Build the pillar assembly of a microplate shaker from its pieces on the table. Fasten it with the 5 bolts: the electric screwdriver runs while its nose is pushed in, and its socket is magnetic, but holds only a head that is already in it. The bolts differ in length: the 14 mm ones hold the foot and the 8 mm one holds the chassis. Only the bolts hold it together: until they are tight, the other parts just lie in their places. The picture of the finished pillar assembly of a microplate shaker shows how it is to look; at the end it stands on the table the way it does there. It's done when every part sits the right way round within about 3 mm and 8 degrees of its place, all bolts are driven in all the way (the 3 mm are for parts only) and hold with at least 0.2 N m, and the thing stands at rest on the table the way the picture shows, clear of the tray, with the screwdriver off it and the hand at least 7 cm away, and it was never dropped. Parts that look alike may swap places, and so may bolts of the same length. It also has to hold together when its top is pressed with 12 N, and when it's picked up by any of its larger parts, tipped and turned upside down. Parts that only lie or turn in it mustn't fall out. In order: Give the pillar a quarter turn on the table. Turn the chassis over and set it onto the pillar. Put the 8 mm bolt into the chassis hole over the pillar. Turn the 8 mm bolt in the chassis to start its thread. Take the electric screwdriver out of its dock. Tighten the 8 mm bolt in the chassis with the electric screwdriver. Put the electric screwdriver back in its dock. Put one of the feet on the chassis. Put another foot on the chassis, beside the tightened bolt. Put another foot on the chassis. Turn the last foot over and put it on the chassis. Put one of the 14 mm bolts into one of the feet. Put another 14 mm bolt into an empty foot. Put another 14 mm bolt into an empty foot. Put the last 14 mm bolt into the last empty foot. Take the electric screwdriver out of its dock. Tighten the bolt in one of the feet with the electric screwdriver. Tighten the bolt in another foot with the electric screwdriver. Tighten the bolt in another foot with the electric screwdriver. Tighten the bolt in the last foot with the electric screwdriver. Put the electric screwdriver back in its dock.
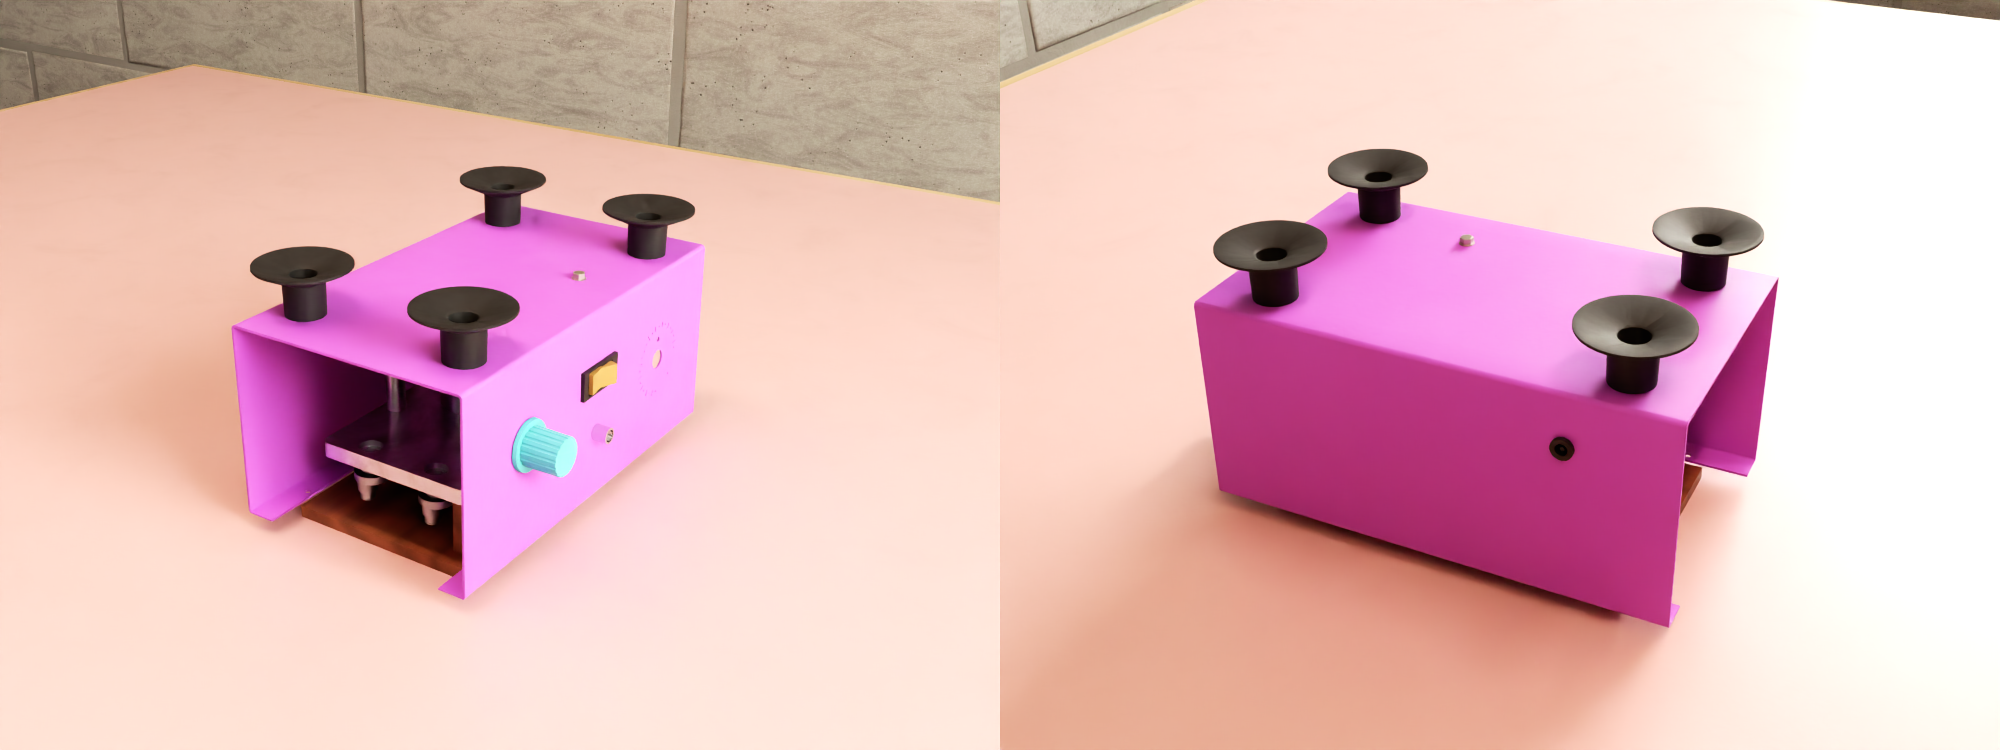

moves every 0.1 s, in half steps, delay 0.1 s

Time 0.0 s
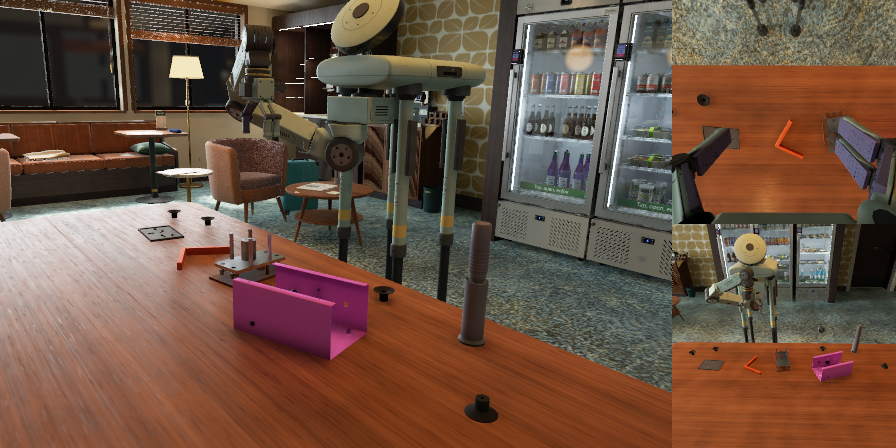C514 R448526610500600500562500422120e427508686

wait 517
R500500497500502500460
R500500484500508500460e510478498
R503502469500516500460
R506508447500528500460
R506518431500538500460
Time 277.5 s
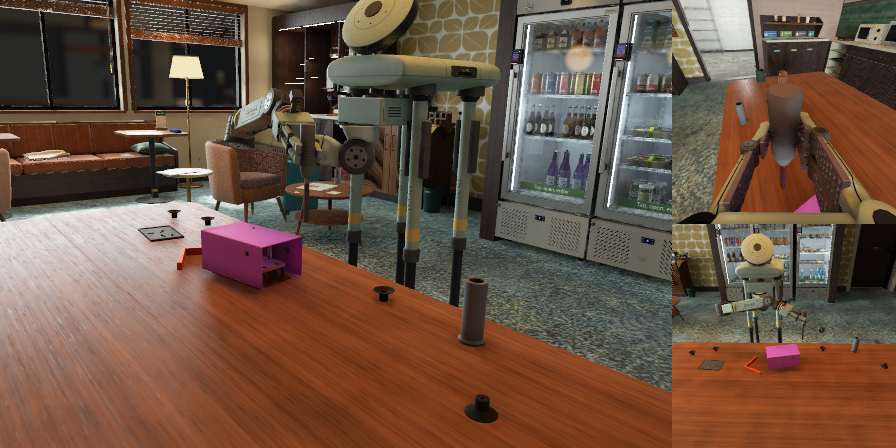C514 R488528527532536412406499465031e428528659

R583496434497484500500
R581498433500484500500
R581496433500484500500
R584496433500484500500
R583498431498484499500
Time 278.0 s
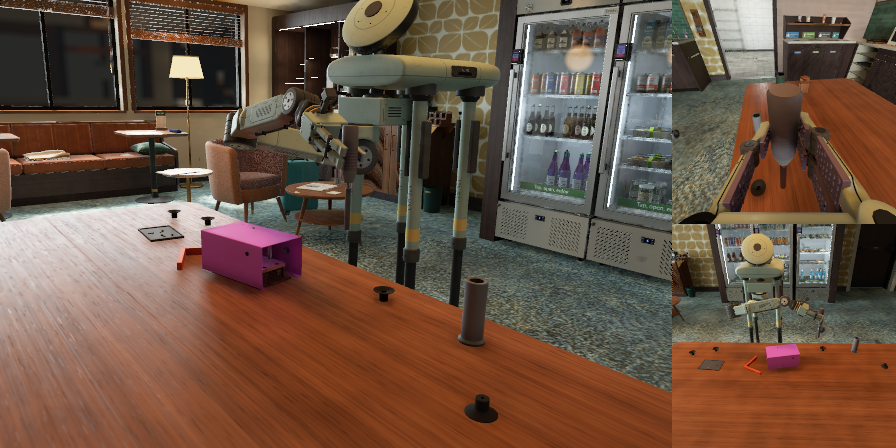C514 R509527509545536418413499451031e434526633

R581500433498486499500
R584502433498484499500
R584502433499484502500
R583502431499484502500
R581502433500486500500
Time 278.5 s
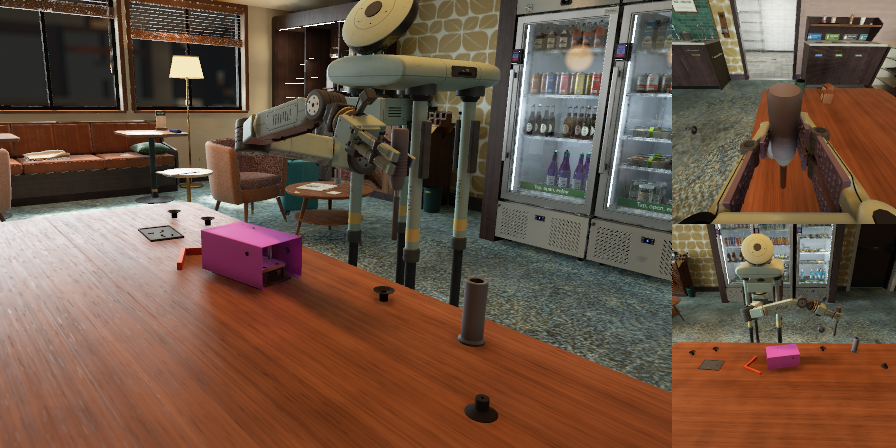C514 R531527492557535426421499439031e446528609

R581504433498486499500
R580506432498486499500
R577508435498488499500
R571512442499490502500
R558512455499492502500
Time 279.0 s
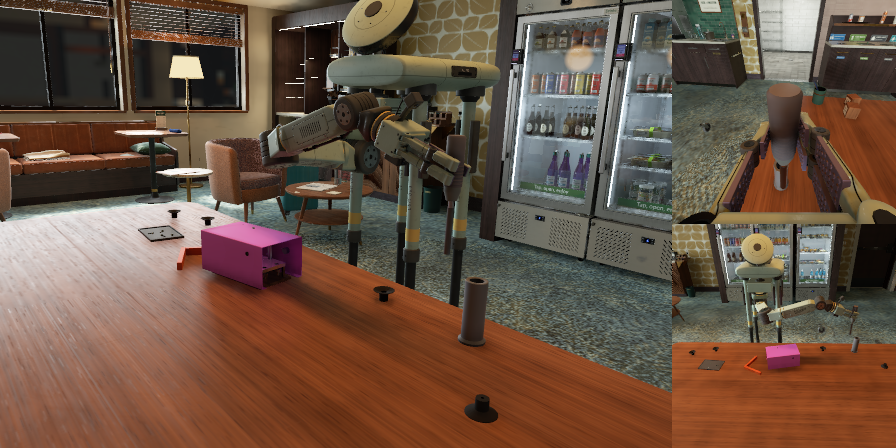C514 R553529474566535434430499429031e467534588

R543512466
R524508478498498499500
R508504491
hold
hold
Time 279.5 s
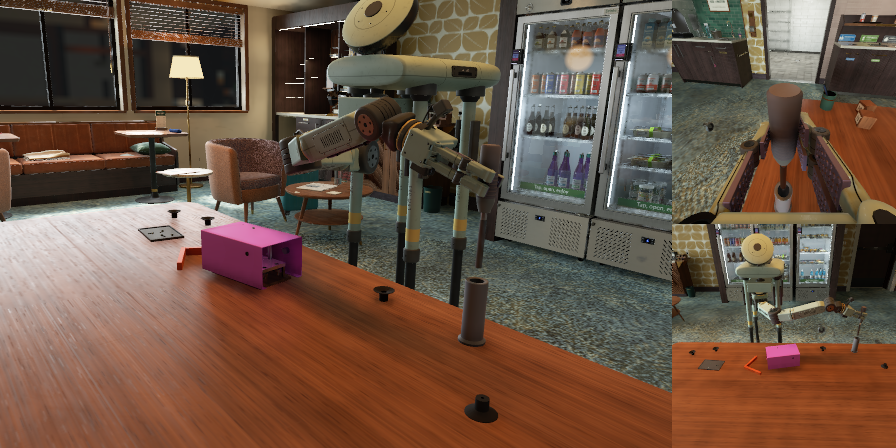C514 R563531466569535437433499426031e479536581

hold
hold
hold
R500498500
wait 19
R500500500
R500506500
R500514500
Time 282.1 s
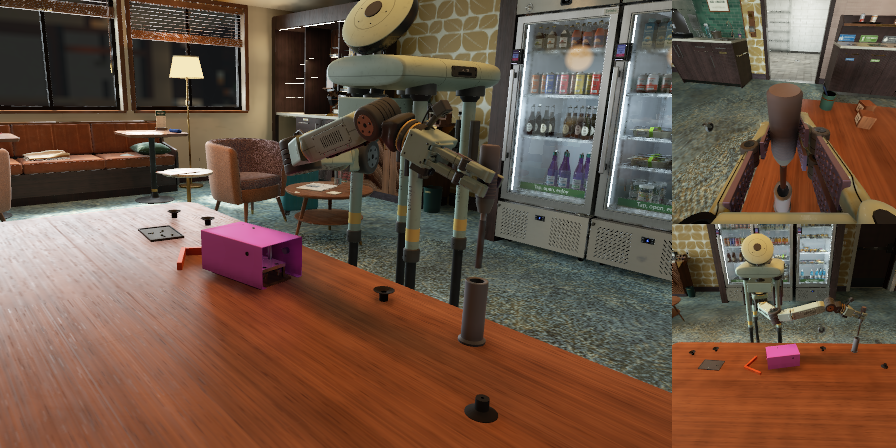C514 R562531466569535437433499426031e479536581

R497524500
R497534500501500498500
R497544500
R500554500
R500562500
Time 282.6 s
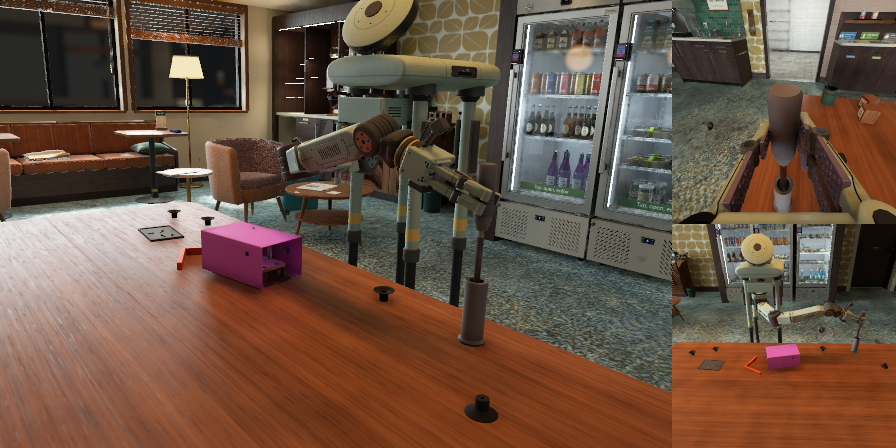C514 R562540466569535437433499426031e477540581

R499566502
R499564502
R499560502
R500550500
R500540500
